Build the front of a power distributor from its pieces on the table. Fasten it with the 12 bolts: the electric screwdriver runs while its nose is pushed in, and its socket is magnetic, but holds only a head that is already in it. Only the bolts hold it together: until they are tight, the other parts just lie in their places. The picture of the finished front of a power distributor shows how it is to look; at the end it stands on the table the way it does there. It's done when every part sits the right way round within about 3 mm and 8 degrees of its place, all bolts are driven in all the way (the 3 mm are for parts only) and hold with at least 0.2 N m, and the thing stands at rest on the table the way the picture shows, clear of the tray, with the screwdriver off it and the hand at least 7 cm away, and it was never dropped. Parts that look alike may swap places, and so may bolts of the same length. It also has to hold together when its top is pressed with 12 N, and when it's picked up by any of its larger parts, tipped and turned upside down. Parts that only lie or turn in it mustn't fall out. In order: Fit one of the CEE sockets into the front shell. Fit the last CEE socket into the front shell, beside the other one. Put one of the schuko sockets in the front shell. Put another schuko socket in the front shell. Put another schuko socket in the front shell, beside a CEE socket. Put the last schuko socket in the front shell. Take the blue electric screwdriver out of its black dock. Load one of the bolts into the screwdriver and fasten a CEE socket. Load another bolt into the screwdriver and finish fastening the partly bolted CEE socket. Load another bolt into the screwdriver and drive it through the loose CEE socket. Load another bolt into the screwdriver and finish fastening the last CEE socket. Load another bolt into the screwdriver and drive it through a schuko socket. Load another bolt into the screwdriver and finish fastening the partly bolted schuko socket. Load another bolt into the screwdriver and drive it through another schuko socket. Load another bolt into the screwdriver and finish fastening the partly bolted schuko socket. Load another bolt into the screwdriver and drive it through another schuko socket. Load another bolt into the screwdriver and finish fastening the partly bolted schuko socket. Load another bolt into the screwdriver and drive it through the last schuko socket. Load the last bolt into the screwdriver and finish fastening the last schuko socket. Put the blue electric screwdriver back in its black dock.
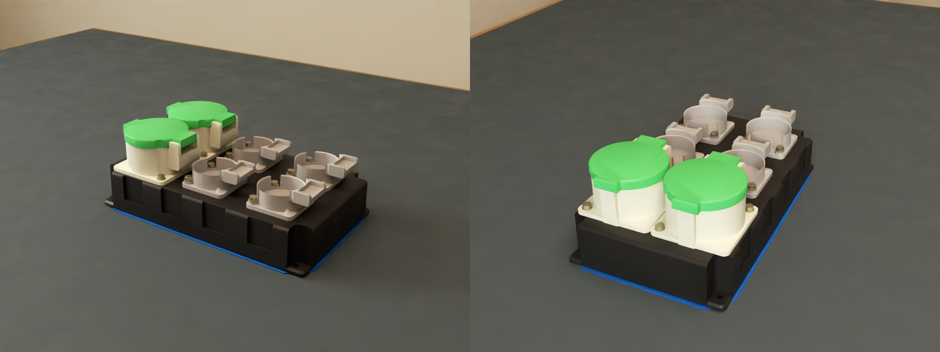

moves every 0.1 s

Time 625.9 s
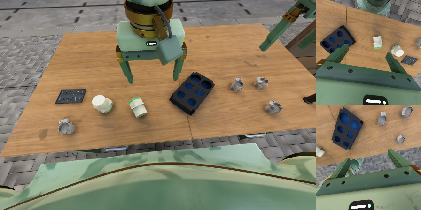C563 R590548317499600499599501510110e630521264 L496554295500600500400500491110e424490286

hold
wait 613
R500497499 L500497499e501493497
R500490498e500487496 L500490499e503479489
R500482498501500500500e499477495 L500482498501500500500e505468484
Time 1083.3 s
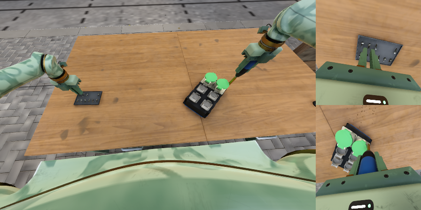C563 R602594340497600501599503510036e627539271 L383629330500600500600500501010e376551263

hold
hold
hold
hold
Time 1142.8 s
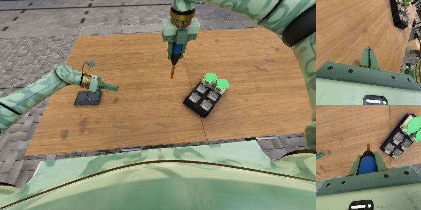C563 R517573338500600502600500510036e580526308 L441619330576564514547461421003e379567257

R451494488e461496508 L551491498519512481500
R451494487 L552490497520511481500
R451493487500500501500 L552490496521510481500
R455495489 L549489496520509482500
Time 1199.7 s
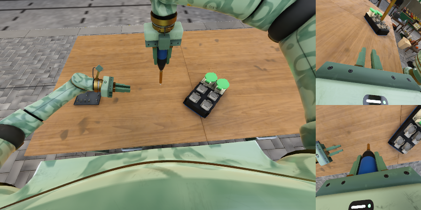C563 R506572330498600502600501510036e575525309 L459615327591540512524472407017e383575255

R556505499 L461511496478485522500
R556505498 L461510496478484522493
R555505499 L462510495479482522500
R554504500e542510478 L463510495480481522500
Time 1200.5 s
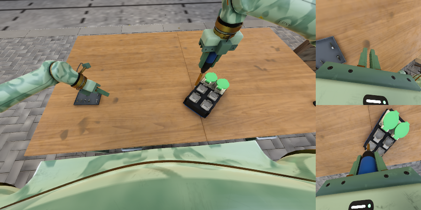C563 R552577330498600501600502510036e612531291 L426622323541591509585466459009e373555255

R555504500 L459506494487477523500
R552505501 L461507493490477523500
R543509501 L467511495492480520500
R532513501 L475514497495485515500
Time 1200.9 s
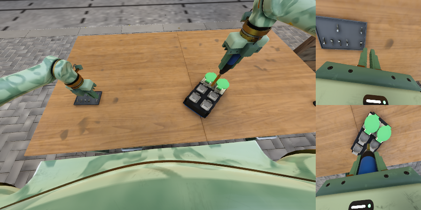C563 R572580330498600501600502510036e623533279 L410625320509600503599491493009e373552258

R519514501 L485512498497491509500
R508510500 L495508498
R502504499 L499504498
R500500499 L500502499500500501500
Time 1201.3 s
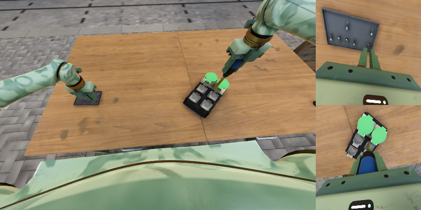C563 R578585331499600501600501510036e625535275 L406629320501600501600499501009e374553259

hold
hold
hold
hold
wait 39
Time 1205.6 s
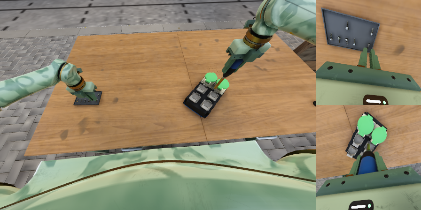C563 R578585331499600501600501510036e625535276 L406629320500600501600500501009e374553259

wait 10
R500499500
R500502500
R500506501
R501509501
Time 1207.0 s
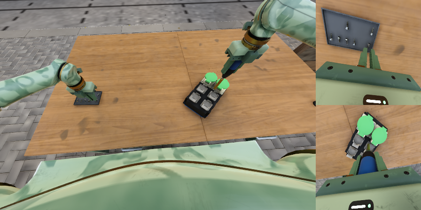C563 R578587331499600501600501510036e625536276 L406629320500600501600500501009e374553259

R501509501
R500507500
R500505500
R500504500
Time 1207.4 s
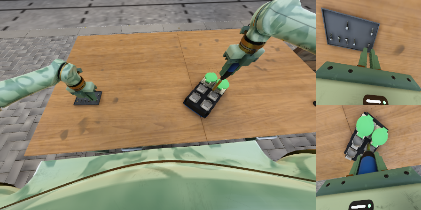C563 R578590332499600501600501510036e625538276 L406629320500600501600500501009e374553259

R500504500
R500503500
R500502500
hold
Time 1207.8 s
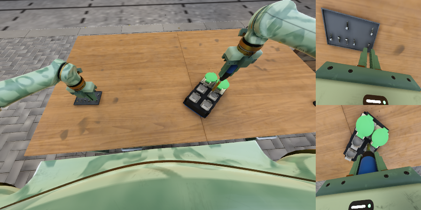C563 R578592332499600501600501510036e624538276 L406629320500600501600500501009e374553259

R500499499
hold
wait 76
R500499499
R500502499
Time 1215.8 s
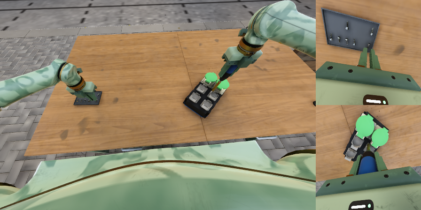C563 R578592332499600501600501510036e624538276 L406629320500600501600500501009e374553259

R501504499
R501506499
R500506499
hold
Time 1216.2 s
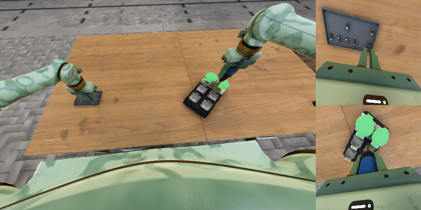C563 R578593332499600501600501510036e625539276 L406629320500600501600500501009e374553260

L500499500
hold
hold
R501504500
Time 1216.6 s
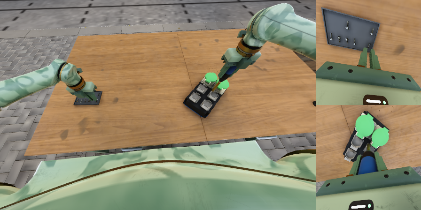C563 R578593332499600501600501510036e625539276 L406629320500600501600500501009e374553260

R501505500
hold
hold
R500505499
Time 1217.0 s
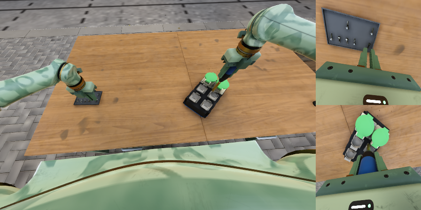C563 R578594332498600501600501510036e625539276 L406629320500600501600500501009e374553260

hold
hold
hold
R501505500
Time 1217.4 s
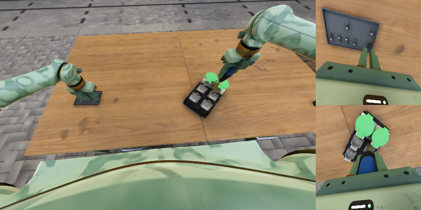C563 R578594332499600501600501510036e625539276 L406629320500600501600500501009e374553260

hold
hold
hold
hold
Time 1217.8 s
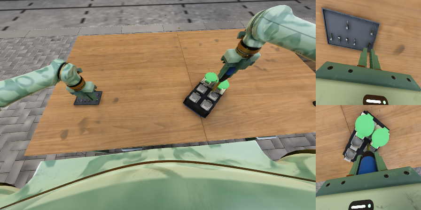C563 R578594332498600501600501510036e625539276 L406629320500600501600500501009e374553260

R500505499
hold
hold
hold
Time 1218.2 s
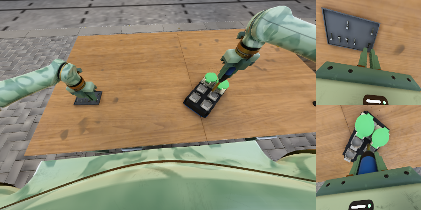C563 R578595332499600501600501510036e625539276 L406629320500600501600500501009e374553260

R501505500
hold
hold
R500505500
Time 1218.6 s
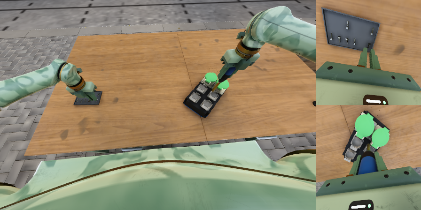C563 R578595332499600501600501510036e625539276 L406629320500600501600500501009e374553260

hold
hold
hold
R501505499
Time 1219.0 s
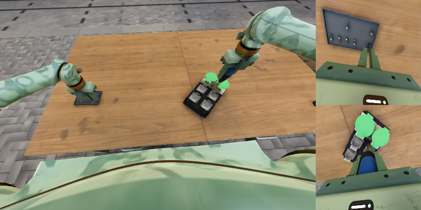C563 R578595332499600501600501510036e625540276 L406629320500600501600500501009e374553260

hold
hold
hold
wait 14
L500501500
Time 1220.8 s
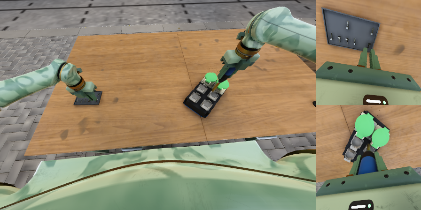C563 R578595332499600501600501510036e625540276 L406629320500600501600500501009e374553260

L500505500
L500510500499500499500
L500514499
L500514499
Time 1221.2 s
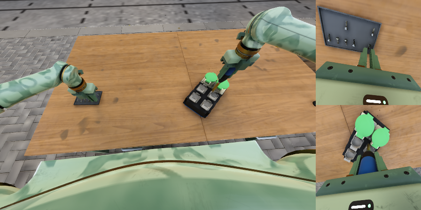C563 R578595332499600501600501510036e625540276 L406633320501600500600499501009e375555260

L501510500
L501505501
L499502500
L498500499
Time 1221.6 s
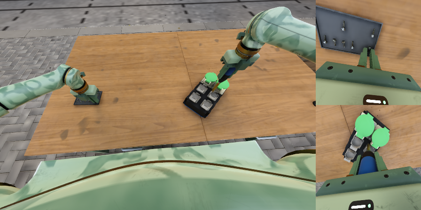C563 R578595332499600501600501510036e625540276 L406635320501600500600499501009e376556260

hold
L499501500
L499503500
L500503499
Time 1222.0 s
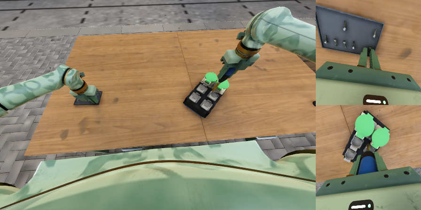C563 R578595332499600501600501510036e625540276 L405636319501600500600499501009e375556260

hold
hold
L500500501500500500491
hold
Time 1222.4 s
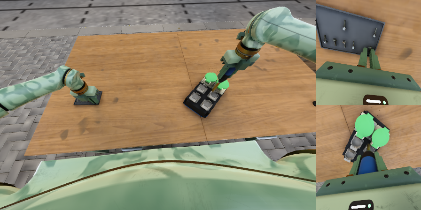C563 R578595332499600501600501510036e625540276 L405636319501600500600499501008e375556260

R500506500
hold
hold
R501505500
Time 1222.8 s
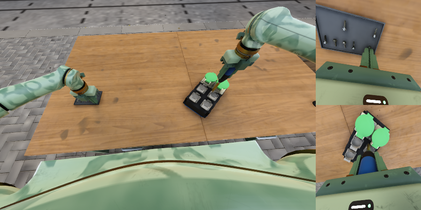C563 R578595332499600501600501510036e625540276 L405636319501600500600499501002e376556260

hold
hold
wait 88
R501504500 L501499500
R501499500 L501495500
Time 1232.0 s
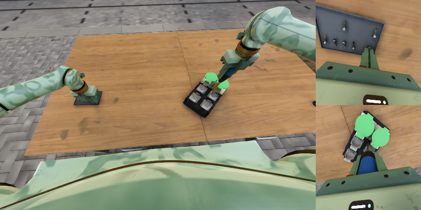C563 R578595332499600501600501510036e625540276 L405636319501600500600499501003e375556260

R501491500 L501490500
R497479499 L505483501501503497500
R490467498 L512478501502506494500
R477465498 L521477502503511489500
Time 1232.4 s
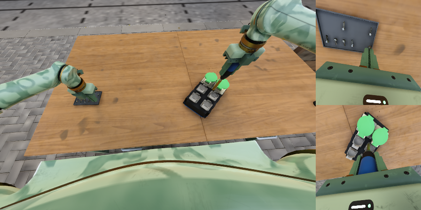C563 R576587331499600501600501510036e624537276 L408630319505600501600495497003e374554258

R465472499 L529481503505516485500
R455481501 L536488505507519482500
R450487501 L540492505509520480500
R449490499 L542493505511520479500
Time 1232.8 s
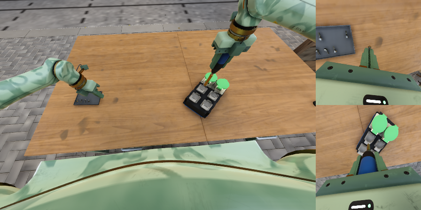C563 R559579331499600501600501510036e616532287 L422624321529595506592473470003e373555257

R450491498 L542492505513519479500
R449491499e466496527 L541491504515518480500
R447491500 L539491504516518480500
R446491499 L538491505516517480500
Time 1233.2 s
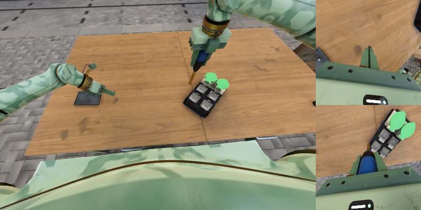C563 R540576331499600501600501510036e601530299 L436622324554583511573460444003e375560256

R445491498501500500500 L540491505517517480500
R446492497 L540491505519516480500
R447492496 L539491504519515480500
R448491497e455494513 L539491504520513481500
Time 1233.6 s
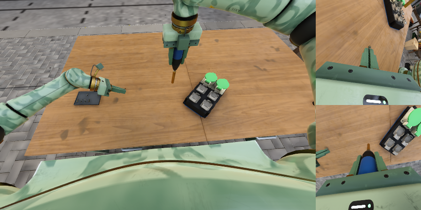C563 R515573330500600501600500509036e582525307 L455618327580558513541462417003e380569257

R449490498 L540490504520512481500
R449491499501499501500 L540489504521511481500
R450494499 L537488503522510481500
R456498500 L534489502521508482500
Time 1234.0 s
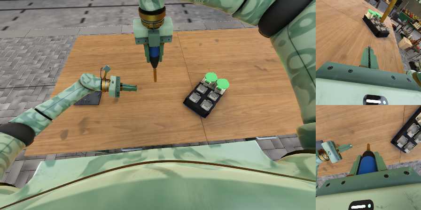C563 R493570330500600502599500510036e562522310 L471614329595530511517482403003e390581258

R463501501 L530490502518507484500
R476503501 L521493501513504489500
R488504501 L513496500508502494500
R496503500 L506499499504501497500
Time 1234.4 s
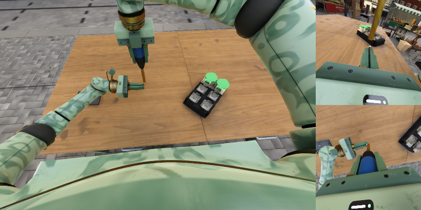C563 R482571330500600502599500510036e551523310 L481611330599512509509499400003e399587259

hold
hold
hold
hold
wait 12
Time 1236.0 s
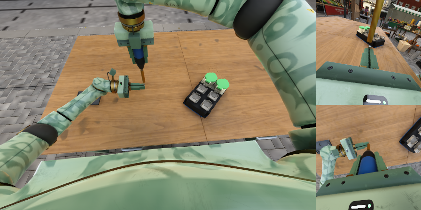C563 R482572330499600502599501510036e551523310 L481611330599511508508500400003e400588259

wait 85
R500499499
R500503497e500506501
R500506496
R500507496
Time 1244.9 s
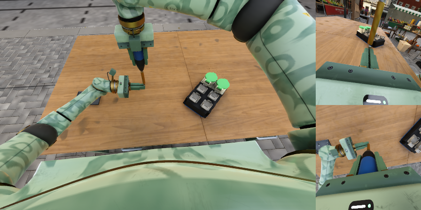C563 R482573329499600502599501510036e551525310 L481611330599511508508500400003e400588259

R500507497 L500498500
R500506498
R501505499
R501506499
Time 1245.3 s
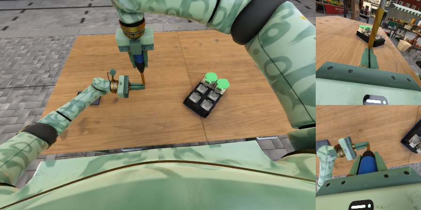C563 R482576329499600502599501510036e552527310 L481611330599511508508500400003e400587259

R501506499
R501506499
R500506499
hold
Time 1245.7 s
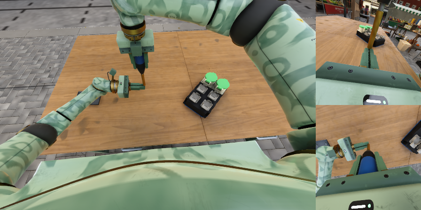C563 R482577329499600502599501510036e552528310 L481611330599512508508500400003e400587260

hold
hold
hold
hold
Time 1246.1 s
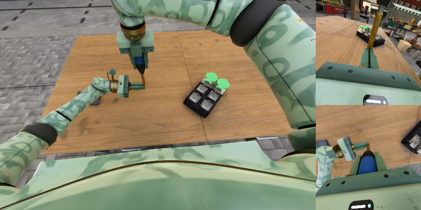C563 R482577329499600502599501511036e552528310 L481611330599511508508500400003e400587260

hold
R500503498
R500502498
R500499498
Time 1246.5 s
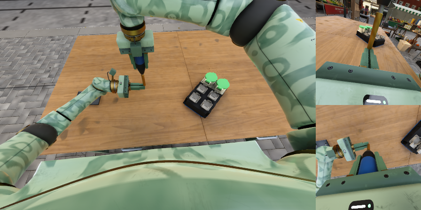C563 R482577329499600503599500511036e552528310 L481611330599511508508500400003e400587260

R501496499
hold
R500500498
hold
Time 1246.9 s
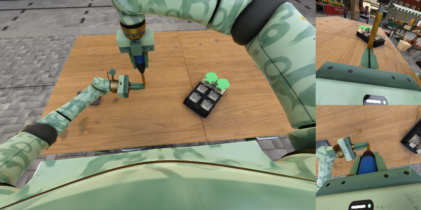C563 R482577329499600503599500510036e552527310 L481611330599511508508500400003e400587260

hold
R500500499
hold
hold
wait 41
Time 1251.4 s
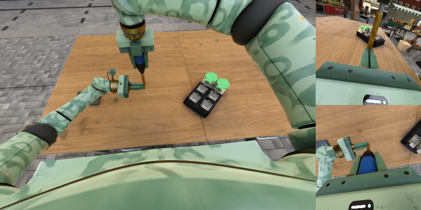C563 R482577329499600503599501510036e552527310 L481611330599511508508500400003e400587260

hold
hold
L500499499500500500515
L500499499500500500513
hold
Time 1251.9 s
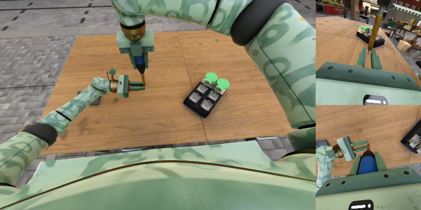C563 R482577329499600502599501510036e552527310 L481611330599511508508500400016e400587260

hold
hold
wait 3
R501496499 L498500500
R503492499 L493499500
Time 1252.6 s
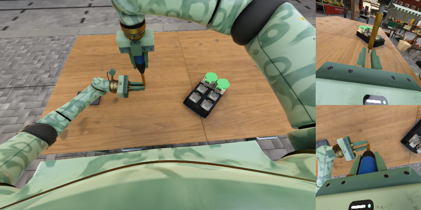C563 R482576329499600502599501510036e552527310 L481611330599511508508500400016e400587259

R510487499 L485500499498499502500
R523485499 L473502499495498504500
R536487499 L465504497490497508500
R546495498e544500498 L460505496484495513500
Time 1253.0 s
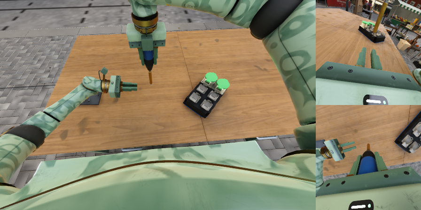C563 R493572329499600503599501510036e561524310 L469612329597520510512490401016e393584257

R551501497 L457507495480493517500
R552505496 L456507495478491519500
R552505496 L455508495477489519500
R554502496e548506486 L454509495478487520500
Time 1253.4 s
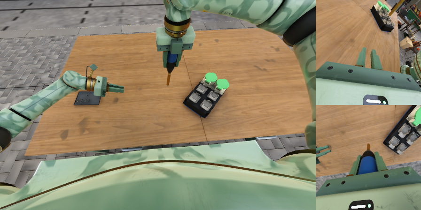C563 R515574328499600503599501510036e581526308 L449616327586549513532466412016e381572254

R554500496 L456509494479485520497
R553501497 L456509494480484520500
R553502498 L456508495481483520497
R555504499 L455508494481482521500
